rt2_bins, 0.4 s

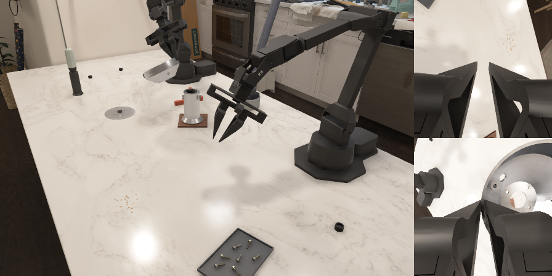R 335 2 259, -3 58 -82, 65 -61 -46, 4. L 437 411 180, 52 -7 -85, 67 -59 46, 15. Camera 831 974 565, -47 -73 -49, -84 54 0

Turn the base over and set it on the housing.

0 108 124 106 72 86 203 255 136 192 88 201 118 134 187
